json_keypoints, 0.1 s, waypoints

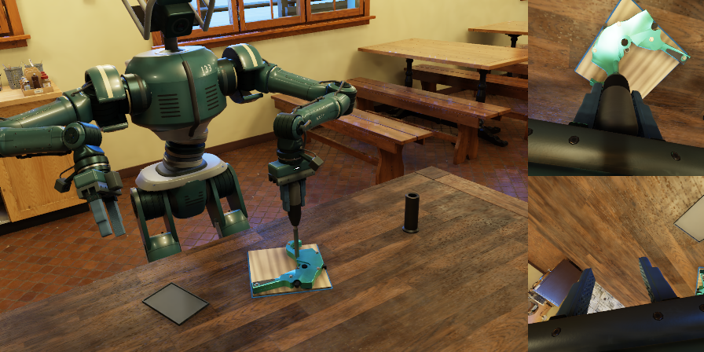R 477 -328 280, 57 1 -82, -72 47 -50, 58. L 451 125 188, 0 1 -100, 0 -100 -1, 36. Base. Camera 1383 -444 740, -81 43 -39, 49 87 -7
{"right": {"points": [408.0, -329.4, 378.0, 504.9, -346.9, 299.1, 448.4, -309.9, 260.0]}, "left": {"points": [450.8, 123.9, 308.3, 451.1, 96.8, 188.1, 451.1, 152.3, 188.4]}, "base": [0.0, 0.0, 0.000]}

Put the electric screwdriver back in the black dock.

{"right": {"points": [408.4, -328.7, 378.4, 505.3, -346.2, 299.4, 448.7, -309.3, 260.4]}, "left": {"points": [451.6, 125.5, 342.3, 451.1, 114.3, 222.4, 451.1, 134.7, 222.2]}, "base": [0.0, 0.9, 0.000]}
